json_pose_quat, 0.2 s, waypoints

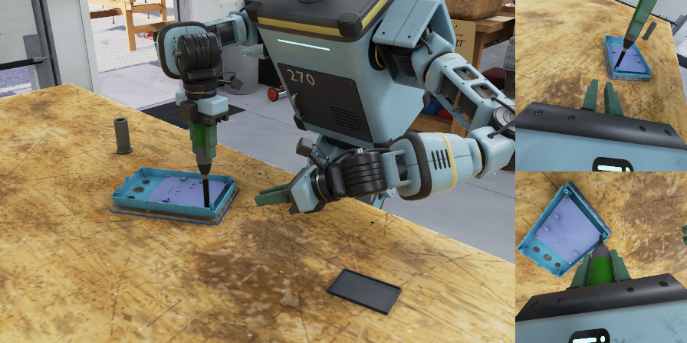R 543 48 171, 1 1 -100, -5 100 0, 34. L 544 228 124, 31 -85 -42, -94 -34 0, 13. Base. Camera 1156 832 597, -63 -64 -44, -71 71 -1
{"right": {"position": [0.543, 0.048, 0.171], "rotation": [0.005, -0.027, 1.000, 0.002], "gripper": 0.034}, "left": {"position": [0.544, 0.228, 0.124], "rotation": [0.309, 0.689, -0.485, 0.441], "gripper": 0.013}, "base": [0.000, 0.000, 0.000]}

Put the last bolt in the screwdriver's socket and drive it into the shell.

{"right": {"position": [0.543, 0.047, 0.167], "rotation": [0.004, -0.027, 1.000, -0.001], "gripper": 0.024}}
